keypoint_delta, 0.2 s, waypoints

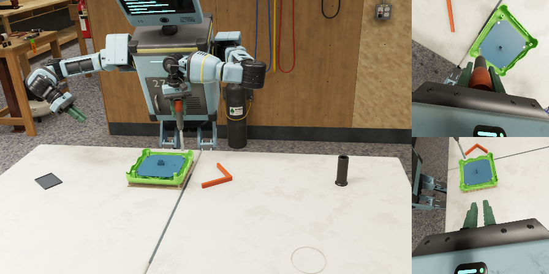R -546 606 1542, 72 68 -12, -16 0 -99, 14. L -150 611 1548, 0 100 -2, -98 0 -19, 35. Base. Camera 868, -3 42 91, 100 7 0

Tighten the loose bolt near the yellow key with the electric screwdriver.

R500500500500500500500500500 L496479476532500507466500491 B500500500
